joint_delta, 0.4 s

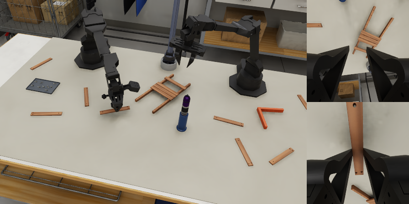R joints 35 34 76 2 70 98, 466 -174 38, -1 4 -100, -90 -44 0, 20. L joints 51 23 51 6 108 42, 332 103 261, -10 -5 -99, -18 -98 7, 34. Camera 1261 138 887, -72 -12 -69, -21 98 4

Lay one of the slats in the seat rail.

R476436561622483471496 L474531454584534380500
